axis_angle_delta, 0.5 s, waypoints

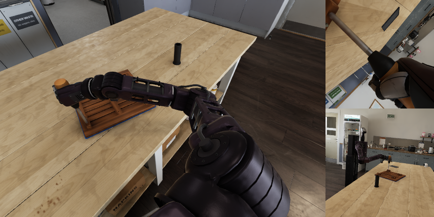R 597 -144 943, 99 0 -11, -2 98 -19, 0, tips 30 51 88, 16 29 67, 5 25 65, -7 22 62, -18 23 63. Base. Head -51 50. Camera 99 -62 1299, 41 -50 -77, -77 -63 0

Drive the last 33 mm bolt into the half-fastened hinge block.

position: 0.0 0.0 -0.5; rotation: -0.38 0.80 -0.47 0.6; thumb: -0.2 1.0 -0.6; index: 0.0 0.7 -2.4; middle: 0.0 1.4 -1.8; ring: -0.1 1.4 -1.8; little: -0.2 1.2 -2.7
base: 0.0 0.0 0.0
